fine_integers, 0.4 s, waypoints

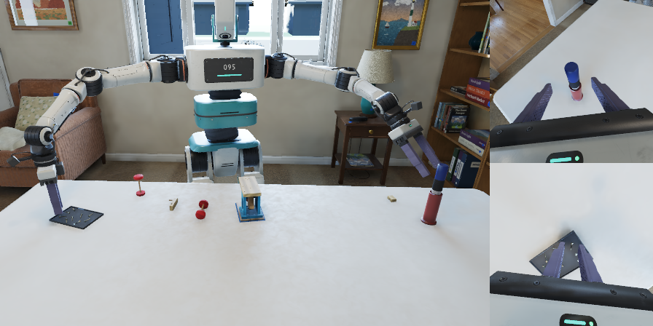R 410 -656 44, 0 0 -100, -98 -22 0, 31. L 700 552 187, 62 35 -71, 48 -88 -1, 89. Base. Camera 1511 -280 642, -89 22 -40, 24 97 0
41020,-65557,4372,-24484,19680,92,3062,70037,55189,18683,-26449,-6690,-10913,8937,0,0,0

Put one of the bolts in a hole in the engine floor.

40983,-65585,3701,-24539,19715,18,2759,70038,55181,18725,-26450,-6690,-10926,8937,14,-12,-4
